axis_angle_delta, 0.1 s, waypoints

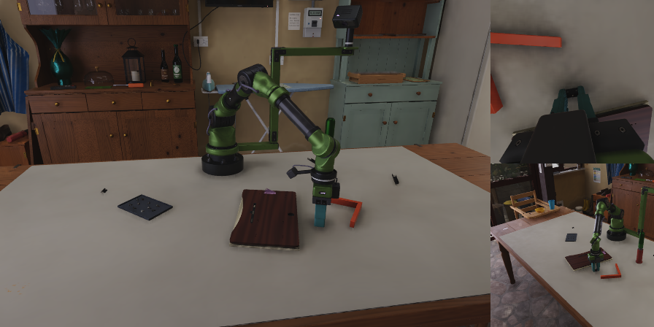R 471 239 13, 1 0 -100, 93 -37 0, 23. Camera 1257 -93 507, -92 14 -36, 15 99 0

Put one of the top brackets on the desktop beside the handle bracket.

position: 0.0 0.0 0.0; rotation: 0.99 -0.10 0.06 0.6; gripper: 2.0
